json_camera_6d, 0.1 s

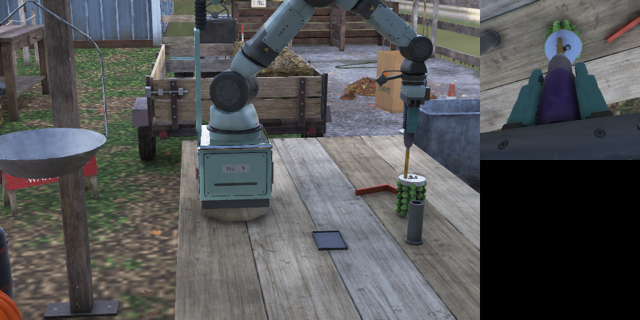R 486 -96 1800, 0 96 29, 5 -29 96, 35. Camera 694, 0 -96 -28
{"arm": {"position": [0.486, -0.096, 1.800], "rotation": [-0.999, -0.011, 0.044, 0.045, -0.286, 0.957], "gripper": 0.035}}

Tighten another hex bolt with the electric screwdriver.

{"arm": {"position": [0.486, -0.094, 1.801], "rotation": [-0.999, -0.010, 0.044, 0.045, -0.286, 0.957], "gripper": 0.025}}
